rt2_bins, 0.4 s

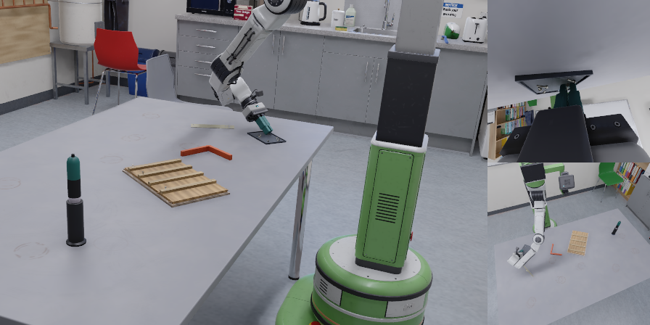R 451 -346 23, -72 27 -64, -36 -93 1, 6. Base. Camera -172 1807 682, 30 -89 -34, -94 -34 7

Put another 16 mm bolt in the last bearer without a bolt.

0 128 133 156 128 126 128 242 128 128 128
